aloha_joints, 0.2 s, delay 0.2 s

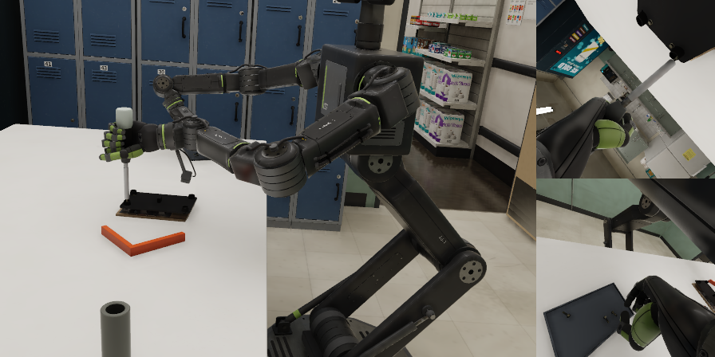R joints 63 54 -64 57 99 -116 -123, 410 -443 41, -13 -11 -99, -65 76 0, 0, tips 17 36 106, 19 58 108, 6 44 74, -10 40 66, -22 39 59. L joints 62 24 -76 92 -16 -59 -10, 669 82 169, 86 51 -6, -50 85 13, 0, tips 35 -65 102, 20 -38 68, 6 -37 68, -9 -32 64, -22 -30 62. Torso joints 344. Base. Camera 553 1269 507, -22 -92 -31, -98 21 7
[1.087, 0.414, -1.334, 1.600, -0.274, -1.026, -0.182, 0.00, 0.035, -0.065, 0.102, 0.020, -0.038, 0.068, 0.006, -0.037, 0.068, -0.009, -0.032, 0.064, -0.022, -0.030, 0.062, 1.107, 0.951, -1.110, 0.988, 1.724, -2.017, -2.154, 0.00, 0.017, 0.036, 0.106, 0.019, 0.058, 0.108, 0.006, 0.044, 0.074, -0.010, 0.040, 0.066, -0.022, 0.039, 0.059, 0.344, 0.000, 0.000, 0.000]

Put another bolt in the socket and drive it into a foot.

[1.093, 0.401, -1.333, 1.580, -0.267, -1.017, -0.188, 0.00, 0.034, -0.068, 0.100, 0.022, -0.045, 0.055, 0.005, -0.043, 0.057, -0.010, -0.043, 0.052, -0.022, -0.041, 0.049, 1.107, 0.951, -1.110, 0.988, 1.724, -2.017, -2.155, 0.01, 0.017, 0.036, 0.106, 0.019, 0.058, 0.108, 0.006, 0.044, 0.074, -0.010, 0.040, 0.066, -0.021, 0.040, 0.059, 0.344, 0.000, 0.000, 0.000]
